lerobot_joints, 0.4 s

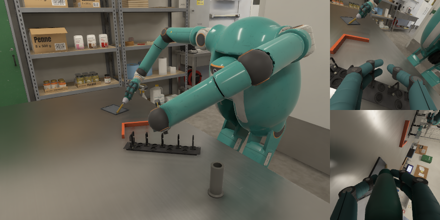R joints 13 96 -60 76 32 59 19, 372 -547 821, 69 58 -44, 9 53 84, 25, tips 0 -22 145, 12 19 146, -12 21 146. L joints 94 38 -105 66 -9 68 168, 438 -8 864, -53 -71 -47, -85 48 23, 8, tips 0 13 146, 12 -12 147, -12 -13 147. Torso joints 458. Base. Camera 889 732 1259, -48 -80 -36, -85 52 -2
{"right_j1.pos": 13.4, "right_j2.pos": 96.4, "right_j3.pos": -60.0, "right_j4.pos": 75.8, "right_j5.pos": 32.4, "right_j6.pos": 58.5, "right_j7.pos": 18.8, "right_grip.pos": 20, "right_thumb_x.pos": 0.0, "right_thumb_y.pos": -22.5, "right_thumb_z.pos": 145.1, "right_index_x.pos": 11.5, "right_index_y.pos": 18.6, "right_index_z.pos": 145.9, "right_middle_x.pos": -11.5, "right_middle_y.pos": 21.3, "right_middle_z.pos": 145.5, "left_j1.pos": 94.3, "left_j2.pos": 38.2, "left_j3.pos": -105.2, "left_j4.pos": 66.3, "left_j5.pos": -8.6, "left_j6.pos": 68.4, "left_j7.pos": 168.0, "left_grip.pos": 6, "left_thumb_x.pos": 0.0, "left_thumb_y.pos": 13.1, "left_thumb_z.pos": 145.6, "left_index_x.pos": 11.5, "left_index_y.pos": -11.7, "left_index_z.pos": 146.7, "left_middle_x.pos": -11.5, "left_middle_y.pos": -12.6, "left_middle_z.pos": 146.7, "t1.pos": 458.1, "forward.pos": 0.0, "left.pos": 0.0, "turn_left.pos": 0.0}

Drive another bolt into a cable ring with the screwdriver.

{"right_j1.pos": 18.0, "right_j2.pos": 96.3, "right_j3.pos": -65.4, "right_j4.pos": 75.3, "right_j5.pos": 33.5, "right_j6.pos": 59.5, "right_j7.pos": 50.5, "right_grip.pos": 8, "right_thumb_x.pos": 0.0, "right_thumb_y.pos": 5.2, "right_thumb_z.pos": 132.5, "right_index_x.pos": 11.5, "right_index_y.pos": 1.2, "right_index_z.pos": 139.3, "right_middle_x.pos": -11.5, "right_middle_y.pos": -0.8, "right_middle_z.pos": 137.5, "left_j1.pos": 93.8, "left_j2.pos": 37.7, "left_j3.pos": -105.2, "left_j4.pos": 65.5, "left_j5.pos": -8.6, "left_j6.pos": 68.8, "left_j7.pos": 167.8, "left_grip.pos": 7, "left_thumb_x.pos": 0.0, "left_thumb_y.pos": 13.3, "left_thumb_z.pos": 145.7, "left_index_x.pos": 11.5, "left_index_y.pos": -11.8, "left_index_z.pos": 147.0, "left_middle_x.pos": -11.5, "left_middle_y.pos": -12.4, "left_middle_z.pos": 146.6, "t1.pos": 459.8, "forward.pos": 0.0, "left.pos": 0.1, "turn_left.pos": 0.0}
